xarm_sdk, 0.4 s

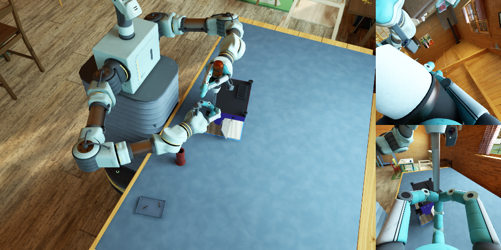R 500 -168 1108, 34 93 -12, 79 -35 -50, 0, tips 0 -8 133, 7 4 133, -7 4 133. L 489 -246 1278, -2 -100 -3, 100 -3 1, 20, tips 0 -20 140, 12 -12 155, -15 -8 155. Base. Camera 718 -947 2034, -24 57 -79, 92 40 1
right.set_servo_cartesian([499.7, -168.5, 1108.1, -103.3, -59.3, -8.7])
right.set_gripper_position(0)
right.move_thumb(0.0, -7.5, 132.7)
right.move_index(6.5, 4.4, 133.2)
right.move_middle(-6.6, 3.7, 132.6)
left.set_servo_cartesian([488.8, -246.2, 1277.7, 156.0, 88.2, 64.6])
left.set_gripper_position(117)
left.move_thumb(0.0, -20.0, 139.9)
left.move_index(11.9, -11.8, 155.0)
left.move_middle(-14.8, -7.7, 155.2)
base.move(0.0, 0.0, 0.0)

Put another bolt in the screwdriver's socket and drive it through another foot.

right.set_servo_cartesian([493.1, -167.5, 1109.2, -103.3, -59.3, -8.7])
right.move_thumb(0.0, -2.5, 128.7)
right.move_index(-0.5, -0.5, 127.2)
right.move_middle(0.4, -0.3, 127.6)
left.set_servo_cartesian([497.5, -245.9, 1278.6, 164.6, 88.1, 80.7])
left.set_gripper_position(157)
left.move_thumb(5.0, -35.1, 127.9)
left.move_index(11.4, -2.8, 153.6)
left.move_middle(-16.0, 0.8, 154.1)
base.move(0.0, 0.2, 0.0)
